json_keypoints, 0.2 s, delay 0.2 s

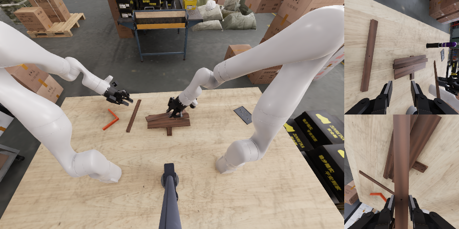R 345 -27 192, 6 51 -86, -90 -35 -27, 27. L 436 235 211, 0 -60 -80, -2 -80 60, 38. Camera -89 -5 814, 56 -4 -83, -7 -100 0
{"right": {"points": [337.6, -88.2, 295.2, 366.3, -18.7, 198.7, 323.8, -35.2, 185.8]}, "left": {"points": [435.4, 307.2, 306.4, 435.2, 211.6, 228.4, 436.3, 257.9, 193.2]}}

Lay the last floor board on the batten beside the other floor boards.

{"right": {"points": [326.9, -67.9, 280.0, 355.0, -18.1, 172.8, 319.3, -28.5, 165.3]}, "left": {"points": [448.0, 313.7, 299.3, 446.2, 233.3, 205.6, 450.5, 285.0, 179.2]}}
